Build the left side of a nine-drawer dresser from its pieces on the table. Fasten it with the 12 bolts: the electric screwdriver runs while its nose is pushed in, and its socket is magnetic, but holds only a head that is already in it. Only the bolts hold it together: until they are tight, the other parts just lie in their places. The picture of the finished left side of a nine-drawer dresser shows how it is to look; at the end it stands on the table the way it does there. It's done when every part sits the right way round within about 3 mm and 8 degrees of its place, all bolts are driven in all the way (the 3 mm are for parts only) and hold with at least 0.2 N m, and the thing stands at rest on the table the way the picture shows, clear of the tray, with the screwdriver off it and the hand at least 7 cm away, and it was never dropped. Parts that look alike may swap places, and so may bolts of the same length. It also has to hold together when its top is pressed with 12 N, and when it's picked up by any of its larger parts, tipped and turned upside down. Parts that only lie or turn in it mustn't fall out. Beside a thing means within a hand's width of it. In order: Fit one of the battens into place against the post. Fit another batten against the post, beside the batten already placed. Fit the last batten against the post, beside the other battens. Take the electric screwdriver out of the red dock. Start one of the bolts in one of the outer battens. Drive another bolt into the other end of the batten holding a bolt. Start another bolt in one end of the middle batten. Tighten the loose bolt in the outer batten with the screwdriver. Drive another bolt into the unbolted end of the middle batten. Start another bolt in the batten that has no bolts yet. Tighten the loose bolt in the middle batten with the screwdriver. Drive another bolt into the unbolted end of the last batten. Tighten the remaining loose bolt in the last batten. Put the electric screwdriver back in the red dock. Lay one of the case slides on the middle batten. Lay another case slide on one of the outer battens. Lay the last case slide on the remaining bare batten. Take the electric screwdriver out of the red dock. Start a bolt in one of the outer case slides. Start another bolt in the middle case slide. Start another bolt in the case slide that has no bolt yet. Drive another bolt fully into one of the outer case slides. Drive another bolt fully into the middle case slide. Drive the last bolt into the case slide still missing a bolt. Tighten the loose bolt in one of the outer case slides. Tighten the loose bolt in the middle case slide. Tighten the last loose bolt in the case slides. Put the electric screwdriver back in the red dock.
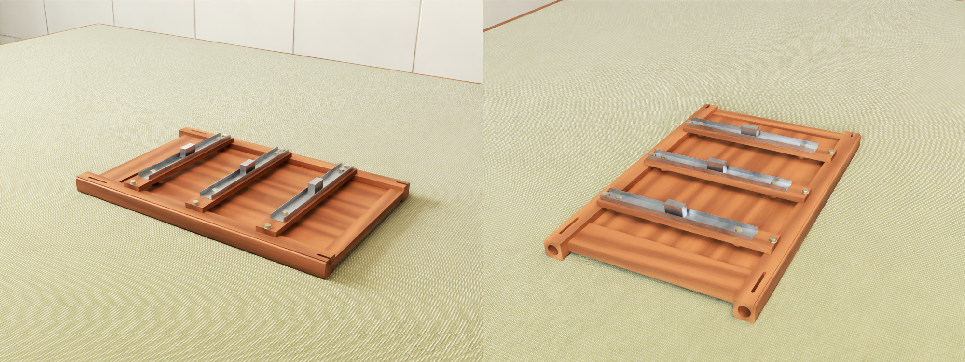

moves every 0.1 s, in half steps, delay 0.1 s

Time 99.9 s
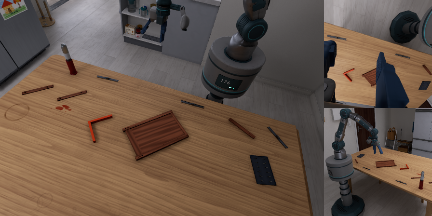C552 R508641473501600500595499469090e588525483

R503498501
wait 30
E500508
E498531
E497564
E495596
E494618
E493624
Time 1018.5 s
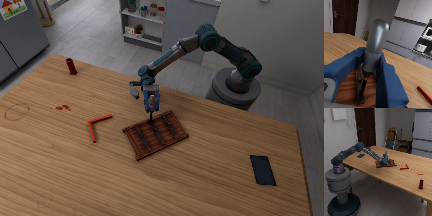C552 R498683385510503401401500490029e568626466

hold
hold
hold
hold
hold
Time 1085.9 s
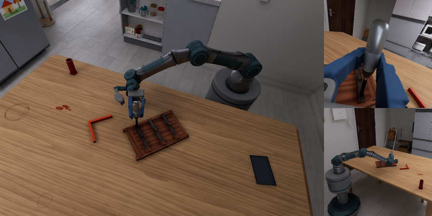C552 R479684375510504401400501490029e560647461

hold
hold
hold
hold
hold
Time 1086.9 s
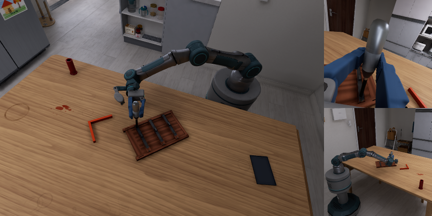C552 R479684375510504401400501490029e560647461

hold
R502498498502500500500
R504498494506500500500
R505500486514500503500
R506504478520500503500
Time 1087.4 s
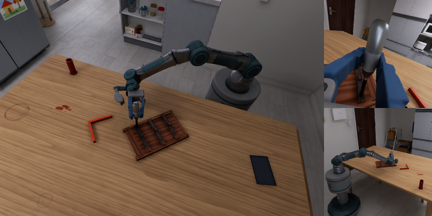C552 R480684374510508401401501490029e560646461

R507508468528500502500
R505510462532502503500
R505512460536502505500
R505514458536502505500
R505508462530502505500
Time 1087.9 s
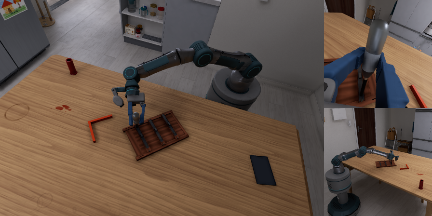C552 R481688365510538408400502490029e563643455

R507498466524500504500
R514482477516498501500
R521466488504496500500
R536460499494494497500
R552464505488490495500
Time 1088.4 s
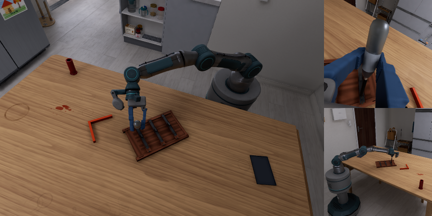C552 R483685358510551415401501489029e565644449

R567470511483488494500
R574474517479488493500
R580476521475490492500
R580478522475492494500
R579478523474496496500
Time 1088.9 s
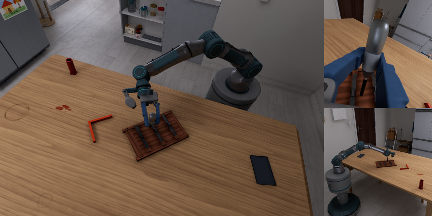C552 R502679361520533408402504480029e572627453

R579478522474500496500
R579482522476504496500
R578486521478508498500
R574492519480510501500
R566498517484510500500
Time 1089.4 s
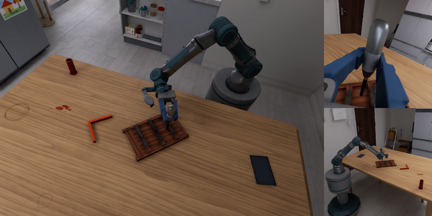C552 R522675367516511402401502485029e582612457

R549510512488508500500
R529522507492504499500
R514524503496502500500
R508516503
R506506503
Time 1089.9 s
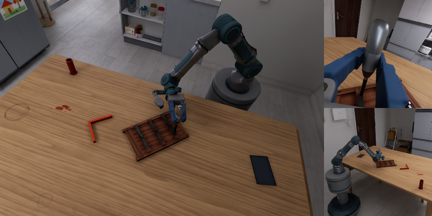C552 R531680369509503400400500491029e585608458

R504500500
hold
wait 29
R502498502
R504502504
R503504506
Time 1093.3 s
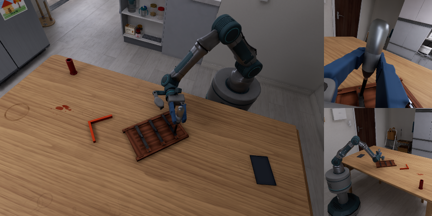C552 R531681369510503401400500490029e585609457

hold
R502498502
hold
R502498500
R502498500
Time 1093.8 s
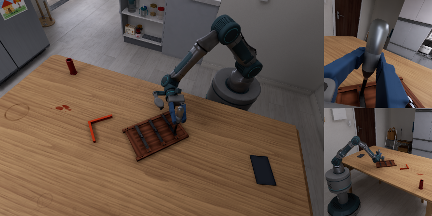C552 R531682370510503401400500490029e584609457

R502500502
hold
R502502502
R502504500502500500500
R502504500
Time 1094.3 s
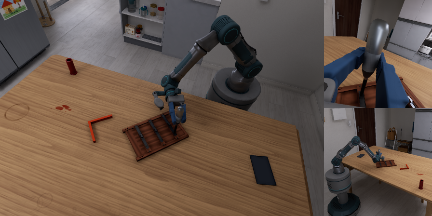C552 R531683370510503401400501490029e584610457

R502504502
R504504502
hold
R504502500
hold
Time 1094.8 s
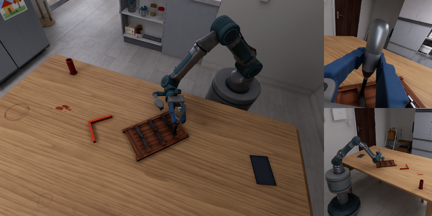C552 R531683370510503401400501490029e584610457

R502500502
R502500502
hold
hold
R504500502
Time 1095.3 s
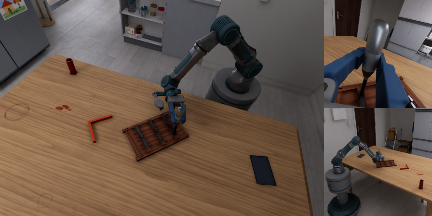C552 R531683370510503401400501490029e584610457

R504496502
hold
hold
hold
hold
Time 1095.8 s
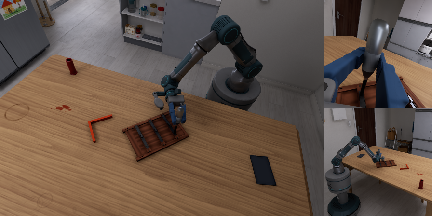C552 R531683370510503401400500490029e584610457

hold
hold
hold
hold
hold
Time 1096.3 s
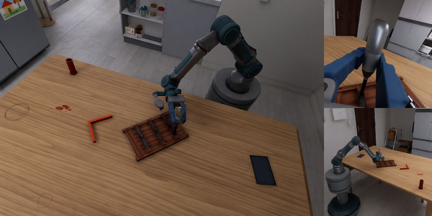C552 R531683370510503401400500490029e584610457

hold
hold
hold
hold
hold
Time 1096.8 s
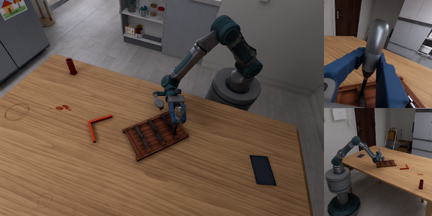C552 R531683370510503401400500490029e584610457

hold
hold
hold
hold
hold
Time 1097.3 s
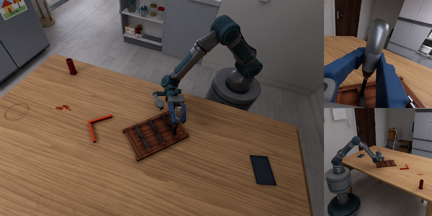C552 R531683370510503401400500490029e584610457

hold
hold
hold
hold
hold
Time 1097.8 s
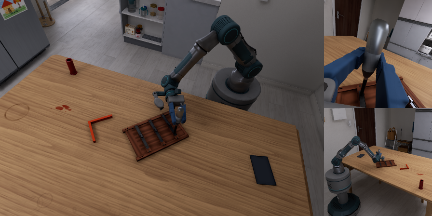C552 R531683370510503401400500490029e584610457

hold
hold
hold
hold
hold
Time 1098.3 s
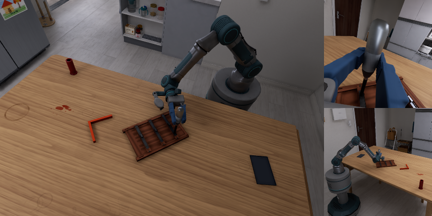C552 R531683370510503401400500490029e584610457

hold
hold
hold
hold
R502504500
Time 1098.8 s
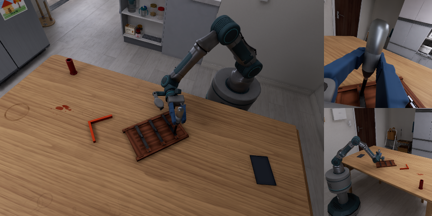C552 R531683370510503401400500490029e584610457

R502506500
hold
hold
hold
hold
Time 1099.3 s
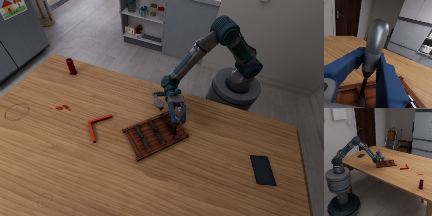C552 R531684370510504401400501490029e584610457

R502502500
hold
R502502502
hold
hold
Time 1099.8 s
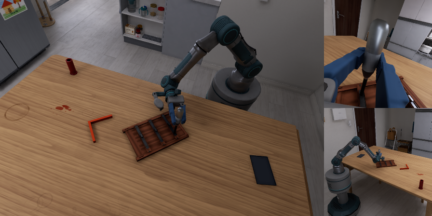C552 R531684370510504401400501490029e583610457

R504502500
hold
hold
hold
R502502502
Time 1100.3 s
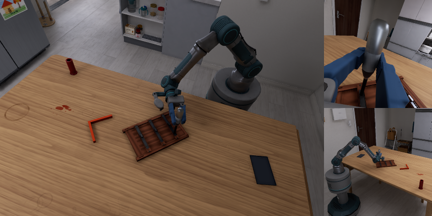C552 R531684369510504401400501490029e583610457

hold
hold
R502502500
hold
R502502502
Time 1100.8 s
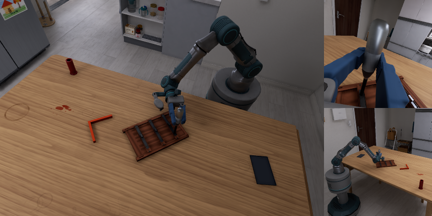C552 R531684369510504401400501490029e583611457

hold
R502504502
hold
hold
R502502502
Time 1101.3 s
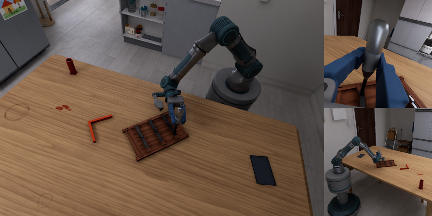C552 R531685369511504401401501490029e583611457

hold
R502500500
R502496500
hold
R504498502
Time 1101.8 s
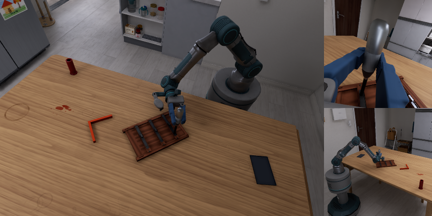C552 R531684369510504401400501490029e583610457

hold
hold
hold
hold
hold
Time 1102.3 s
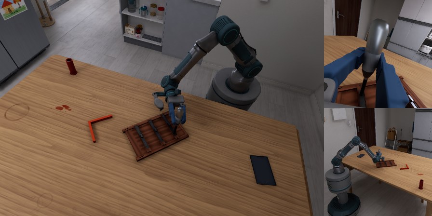C552 R531684370510504401400501490029e583610457

hold
hold
hold
hold
hold
